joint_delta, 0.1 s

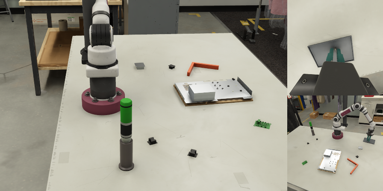R joints -89 50 91 -11 45 105, 8 447 775, -1 0 -100, -47 -88 1, 11. Camera 1 -1324 1496, 11 88 -47, 99 -11 2

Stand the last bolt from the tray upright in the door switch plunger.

R500501500501498500496
